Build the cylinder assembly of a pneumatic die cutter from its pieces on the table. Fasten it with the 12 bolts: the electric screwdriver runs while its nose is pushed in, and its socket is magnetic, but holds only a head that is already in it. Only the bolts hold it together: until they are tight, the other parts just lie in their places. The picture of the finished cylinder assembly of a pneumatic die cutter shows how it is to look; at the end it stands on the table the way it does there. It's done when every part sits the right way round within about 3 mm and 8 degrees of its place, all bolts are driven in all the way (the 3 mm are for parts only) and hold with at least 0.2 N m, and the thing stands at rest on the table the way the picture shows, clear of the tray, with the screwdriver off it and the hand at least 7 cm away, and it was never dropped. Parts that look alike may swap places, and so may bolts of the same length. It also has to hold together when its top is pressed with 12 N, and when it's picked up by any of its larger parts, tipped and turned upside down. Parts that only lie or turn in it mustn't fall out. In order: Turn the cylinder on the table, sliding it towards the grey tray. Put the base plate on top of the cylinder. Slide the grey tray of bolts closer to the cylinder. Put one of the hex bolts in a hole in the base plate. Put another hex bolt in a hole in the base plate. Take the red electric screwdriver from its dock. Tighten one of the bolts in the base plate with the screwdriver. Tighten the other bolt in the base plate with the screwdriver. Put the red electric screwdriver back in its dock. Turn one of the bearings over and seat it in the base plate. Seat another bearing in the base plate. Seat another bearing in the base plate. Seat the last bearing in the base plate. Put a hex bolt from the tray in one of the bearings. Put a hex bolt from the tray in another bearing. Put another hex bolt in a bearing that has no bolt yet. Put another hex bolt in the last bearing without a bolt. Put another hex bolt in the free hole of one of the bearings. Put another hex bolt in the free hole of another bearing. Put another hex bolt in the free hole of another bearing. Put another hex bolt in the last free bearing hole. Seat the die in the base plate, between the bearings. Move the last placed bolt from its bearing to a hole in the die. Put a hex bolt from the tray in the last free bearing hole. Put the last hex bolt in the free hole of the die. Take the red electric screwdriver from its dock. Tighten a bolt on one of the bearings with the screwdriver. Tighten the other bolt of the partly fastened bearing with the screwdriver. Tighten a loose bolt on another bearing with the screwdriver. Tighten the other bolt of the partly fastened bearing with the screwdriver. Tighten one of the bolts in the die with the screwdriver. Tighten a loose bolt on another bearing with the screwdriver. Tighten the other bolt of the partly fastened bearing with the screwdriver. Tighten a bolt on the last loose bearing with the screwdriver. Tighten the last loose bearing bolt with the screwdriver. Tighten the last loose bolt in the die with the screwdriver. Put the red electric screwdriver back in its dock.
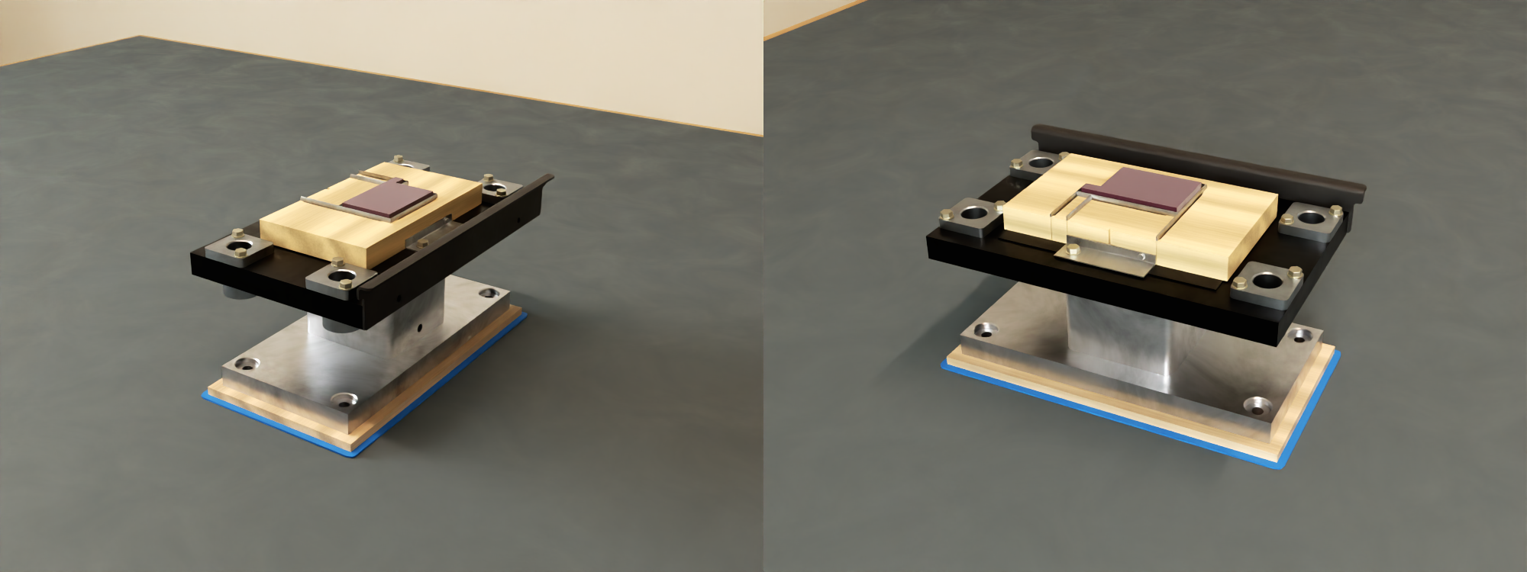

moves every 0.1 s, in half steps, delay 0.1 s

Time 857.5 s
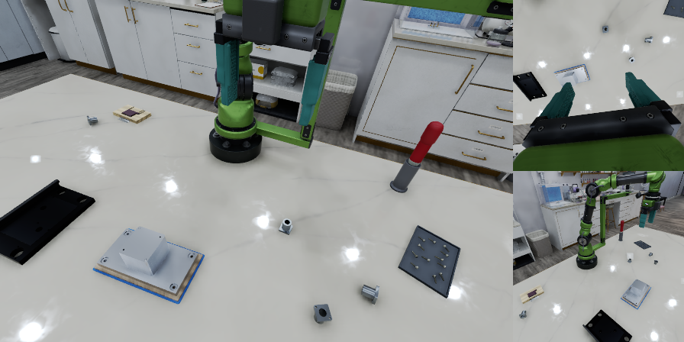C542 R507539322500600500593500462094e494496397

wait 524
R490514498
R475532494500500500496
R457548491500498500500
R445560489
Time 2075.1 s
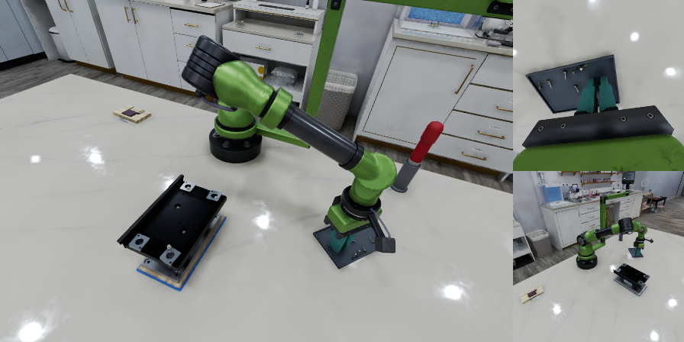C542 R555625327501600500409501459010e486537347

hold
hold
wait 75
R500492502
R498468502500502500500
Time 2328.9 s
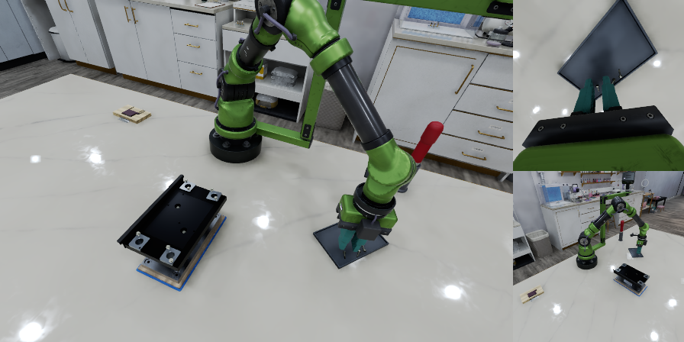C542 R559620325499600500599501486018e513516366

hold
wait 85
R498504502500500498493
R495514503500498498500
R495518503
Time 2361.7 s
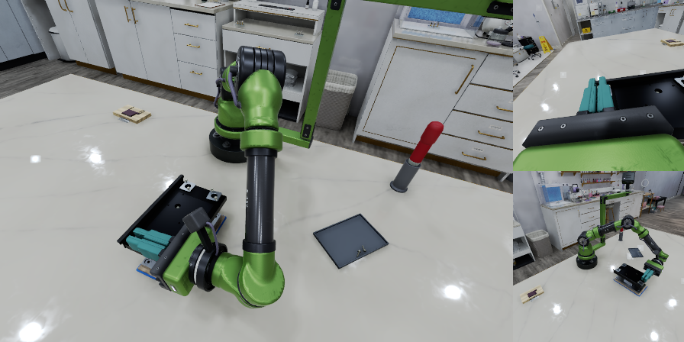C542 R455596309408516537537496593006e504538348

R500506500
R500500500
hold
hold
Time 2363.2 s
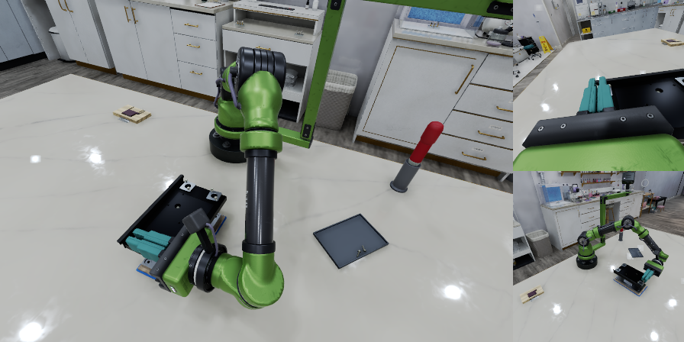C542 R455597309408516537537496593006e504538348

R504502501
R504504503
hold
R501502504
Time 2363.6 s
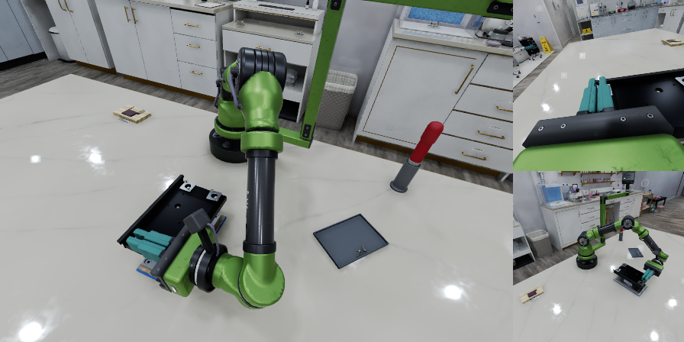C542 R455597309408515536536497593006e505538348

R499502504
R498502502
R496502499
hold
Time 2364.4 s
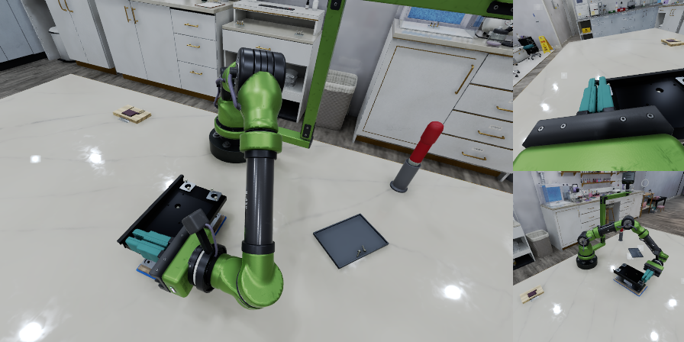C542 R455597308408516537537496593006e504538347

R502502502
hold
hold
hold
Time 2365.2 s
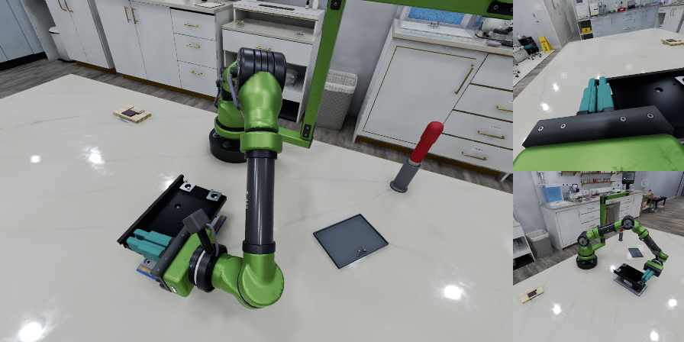C542 R455597309408516537537496593006e504538347

hold
hold
R500502498
R500504498
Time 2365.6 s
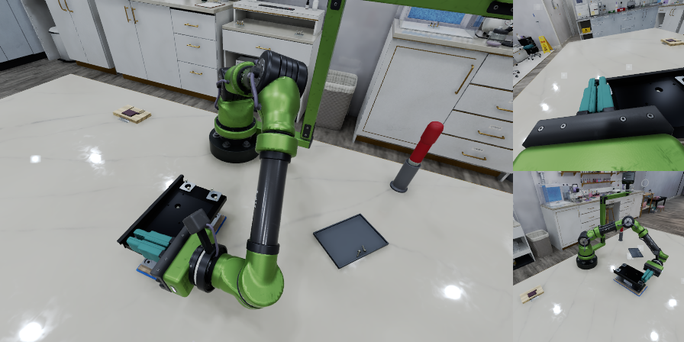C542 R455597309408516537537496593006e512540349

hold
R500504500
R500506500
R500506498
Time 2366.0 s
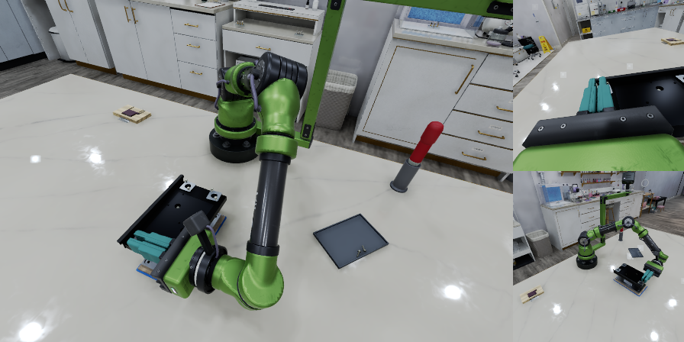C542 R455598309408516537537496593006e512541348

R500506498
R500500500
hold
hold
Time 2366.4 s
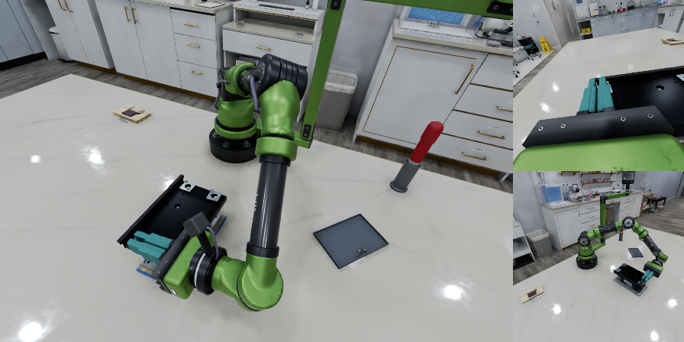C542 R455598309408516537537496593006e512541348

hold
hold
hold
hold
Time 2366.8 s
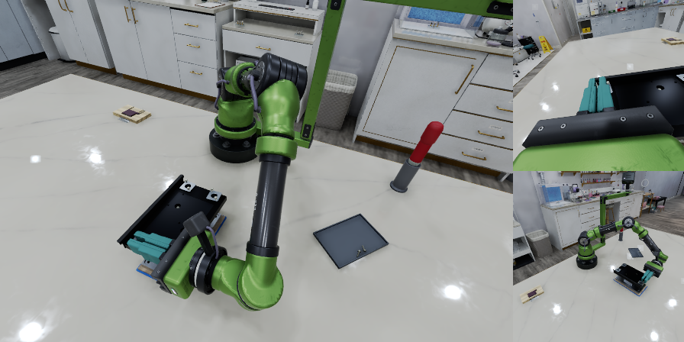C542 R455598309408516537537496593006e512541348

hold
hold
hold
R500500500500500500515
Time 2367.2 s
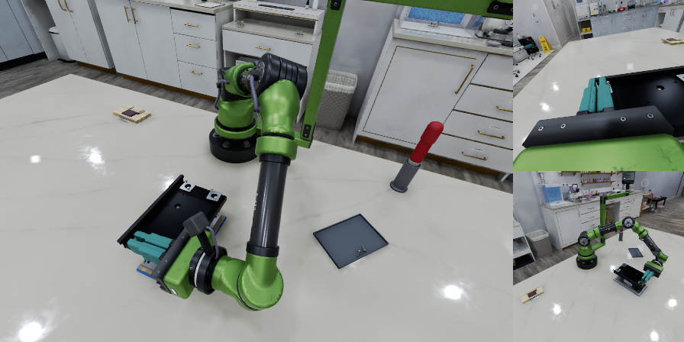C542 R455598309408516537537496593006e512541348

R500500500500500500506
hold
hold
hold
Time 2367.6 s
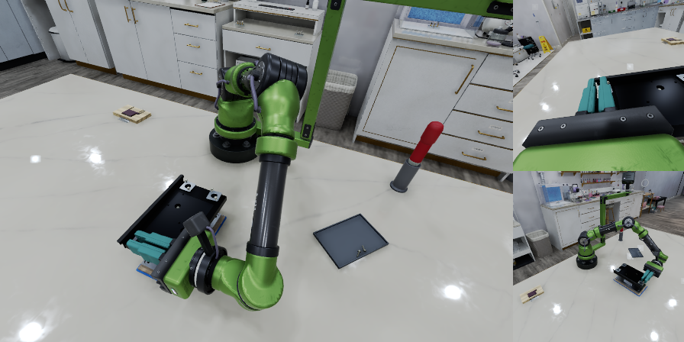C542 R455598309408516537537496593012e512541348

hold
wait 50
R502498500
R511484498
R519464495
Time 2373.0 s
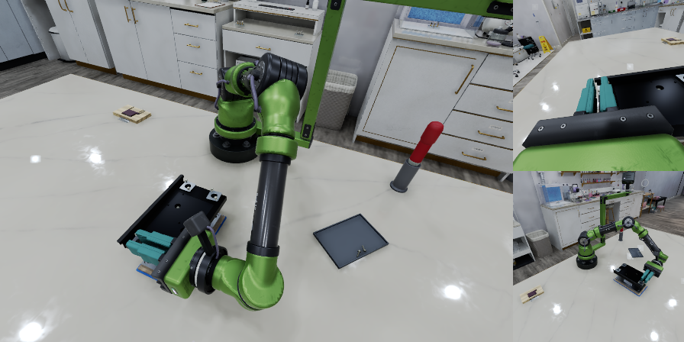C542 R455598309408516537537496593012e512541348

R512460514497510495500
R497470542494522489500
R483482562493528485500
R478490571491530482500
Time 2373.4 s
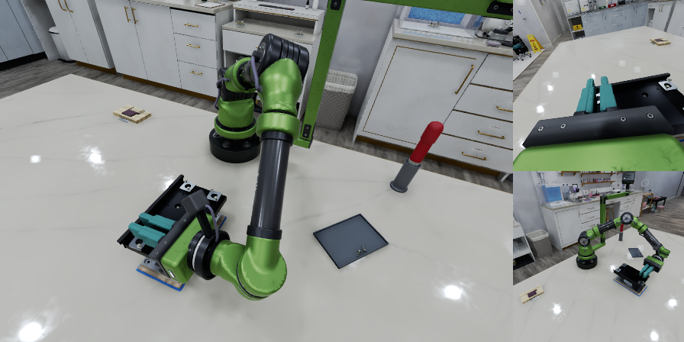C542 R456591314414522545546497589012e512535351

R477496573491532484500
R479500574491534484540
R480502572489532484540
R478502569486532485540
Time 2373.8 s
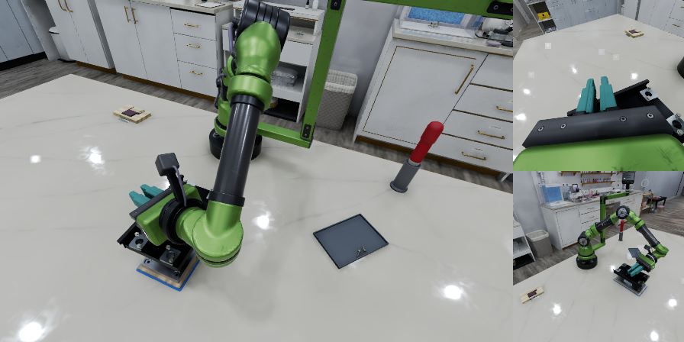C542 R451590330430536562565496576012e504525356

R478500567486532487540
R479500565484532489540
R479502561484532489540
R478504559483532491540
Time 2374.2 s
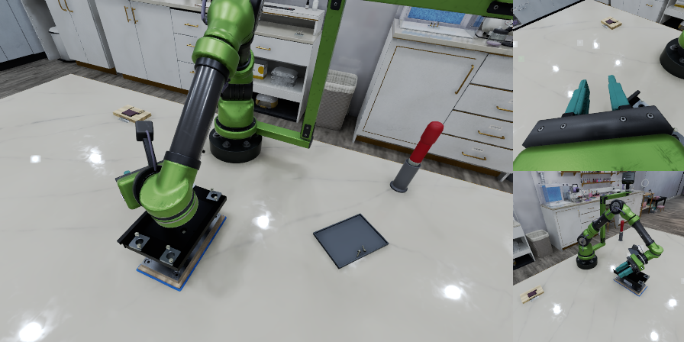C542 R447590345450550571581497559043e495516362

R477506561481530493540
R479506563481530493530
R480506559481532495500
R480506557480532497500
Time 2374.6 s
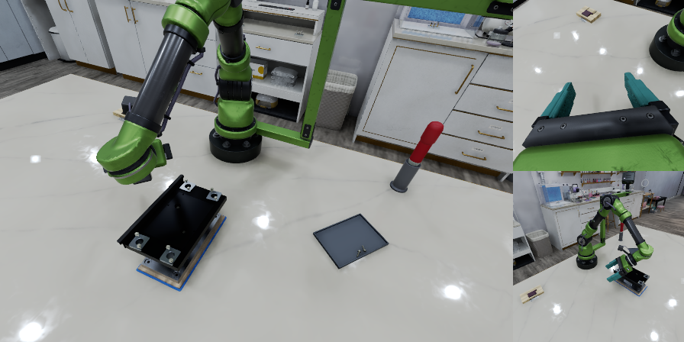C542 R442591358470562573592499538092e488509370

R480510555480530497500
R479512551480530499500
R477510551480532501500
R477508553482532501500
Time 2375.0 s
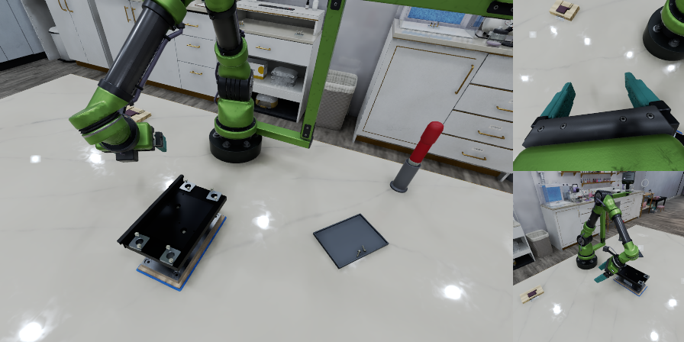C542 R437594370488573567599502515092e483504379

R477508553481530503500
R477508549481530505500
R478506547481530505500
R477504549481530505500
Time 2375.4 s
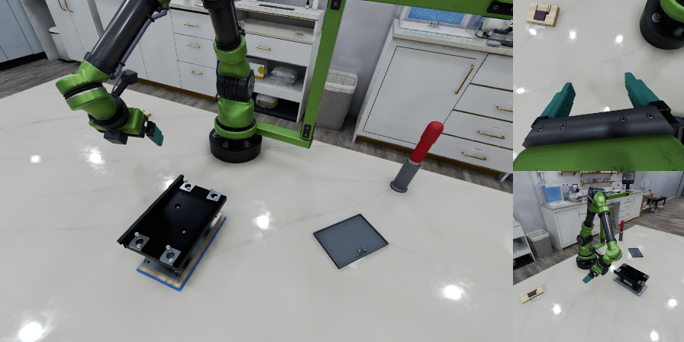C542 R432596381501582557600505491092e479500387

R477504549481532507500
R477506549482532509500
R478508547484530509500
R478508545484530509500
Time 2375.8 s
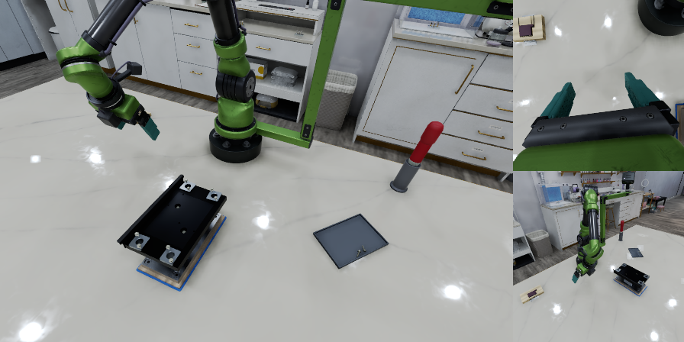C542 R427597392508590544594507467092e477498395

R480508543484532511500
R482510544486532512500
R478510545486530512500
R476508545486530512500
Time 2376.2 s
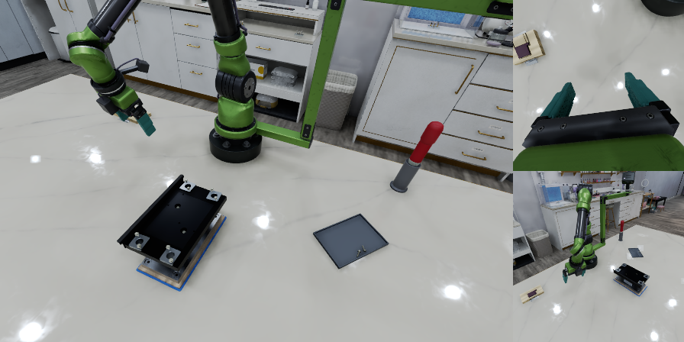C542 R423599402510595530583509445092e477497400

R474510542488532512500
R474510542487532514500
R474510544489532514500
R472512544489532514500
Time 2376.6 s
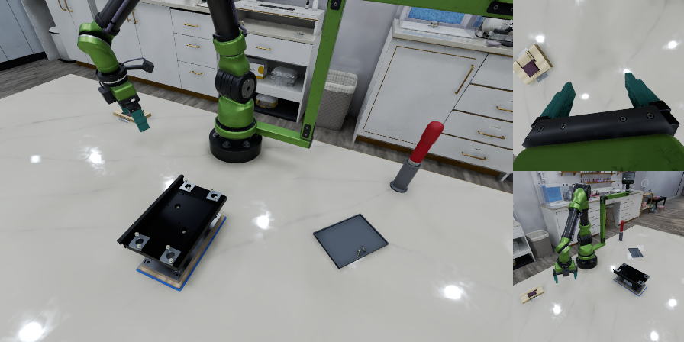C542 R418601411506598519566510426092e475496404

R474512544491532515500
R478508545491532515500
R478508545491532515500
R476508547493534515500
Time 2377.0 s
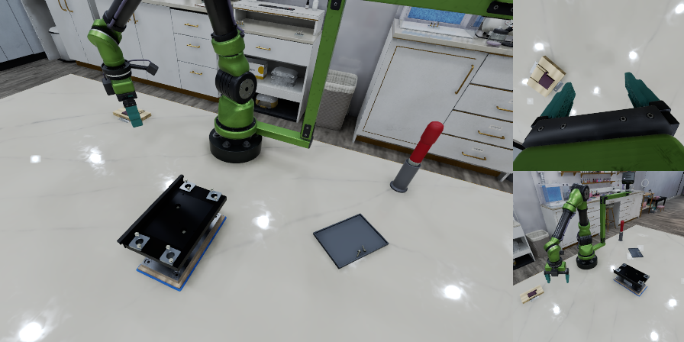C542 R412603421499599511545510411092e472497405

R474510544493534515500
R474510542493532515500
R476512543495532515500
R476512545495532515500
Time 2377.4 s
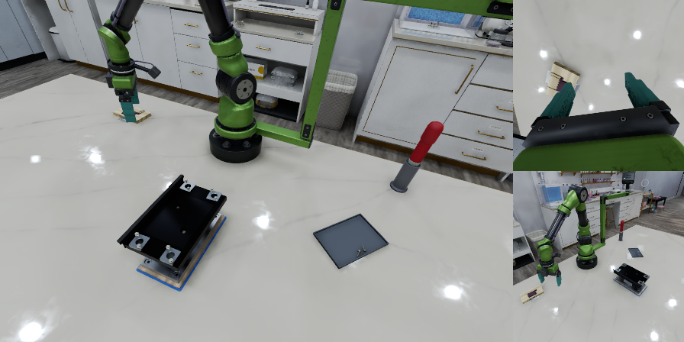C542 R407606430490599507520509402092e468498406

R478514547495534515500
R478514547497534516500
R480514547498534514500
R479512549498534514500
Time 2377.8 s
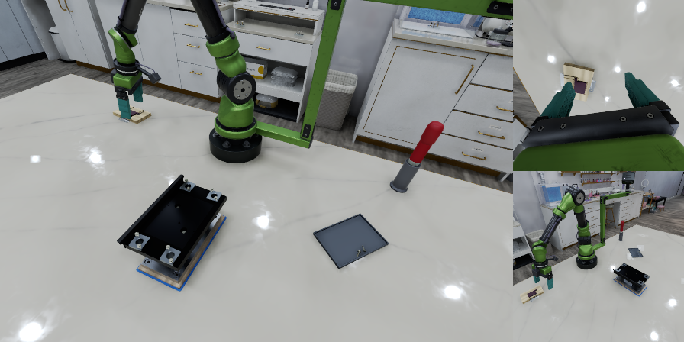C542 R402608439482598508496507400092e463499407

R478512547498534514500
R478512543498532514500
R481510537500530514500
R484510534500526512500
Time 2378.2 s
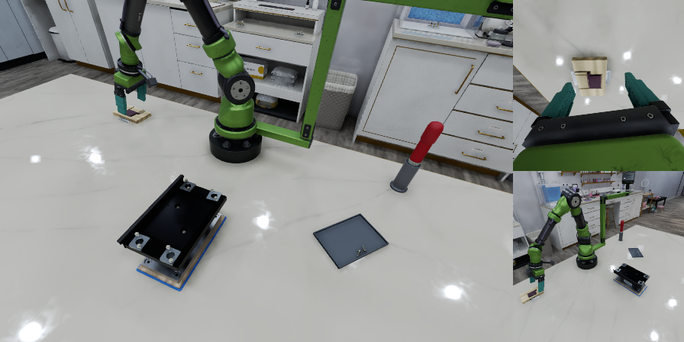C542 R397611451474596512468503405092e457502409

R488506524499518508500
R491504515499512504500
R493502507499506504500
R495502503500502502500
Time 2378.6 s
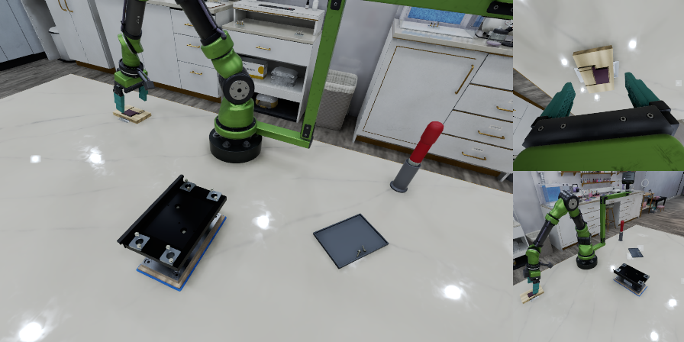C542 R395613455470594515456500410092e453503411

R500500502
R502500502500502500500
hold
hold
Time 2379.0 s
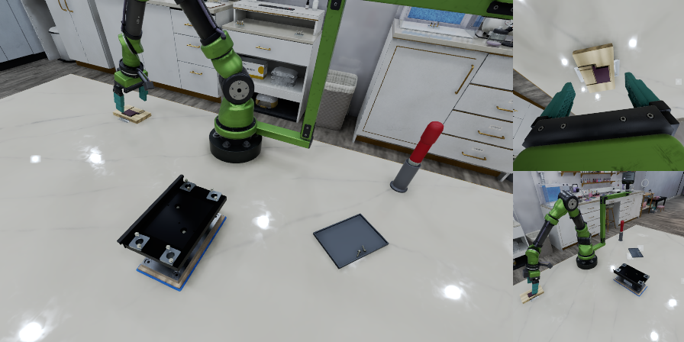C542 R395613456470594515455500411092e453503411

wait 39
R498506502500500500488
R492522501
R487534502e469518505
R487538504e465522502
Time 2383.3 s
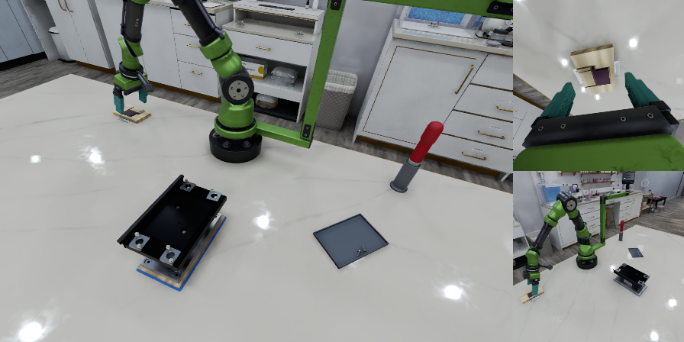C542 R393616456470594515455500411092e451504412

R489532504500498502500e469520501
R493524505
R495514503
R498508502e491508494
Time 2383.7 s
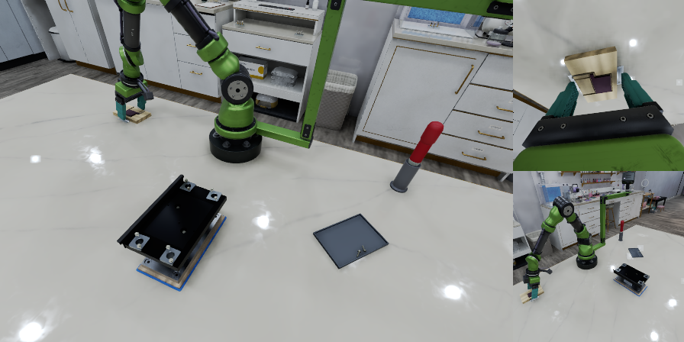C542 R391623457469594515455500411080e445509413

R500506502
hold
Re496504489
R500500498500500500460
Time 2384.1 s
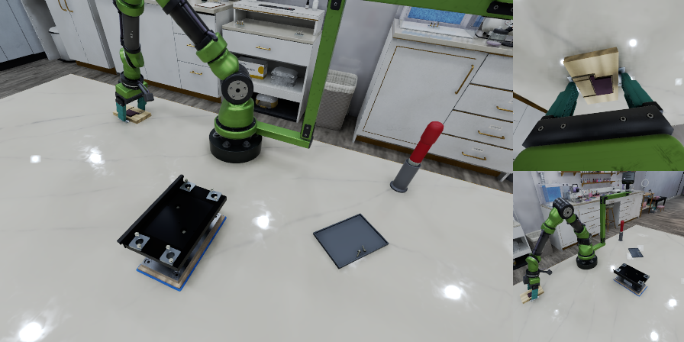C542 R391623457469594515455499411080e443510412

R500500498500500500460
R500500500500500500460
hold
R500500500500500500490
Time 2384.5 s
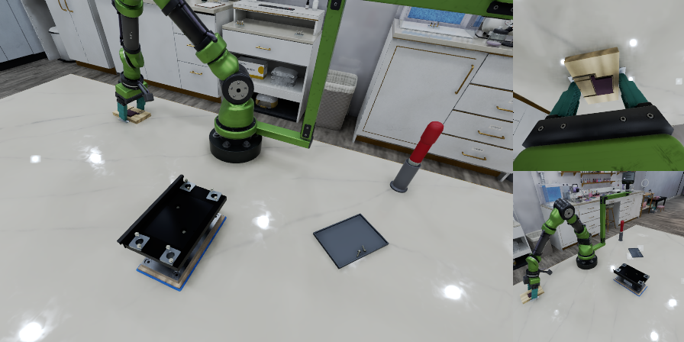C542 R391623457469594515455500411070e443510411

R500500500500500500490
R500500500500500500490
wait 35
R498498500
R497480495
R496458489498502500500
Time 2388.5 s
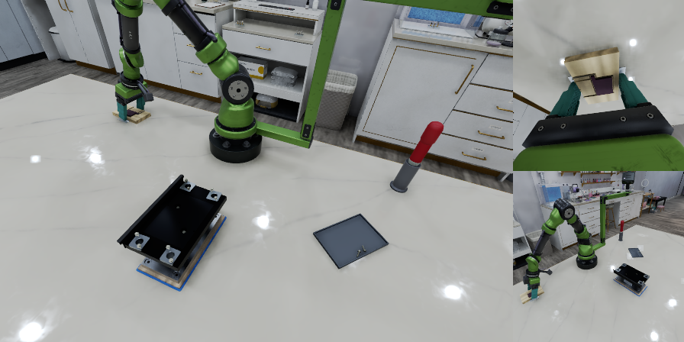C542 R391623457469594515455500411070e443510411

R496448467488508498500
R494450440476514496500
R488454419470518495500
R483460408471520493500
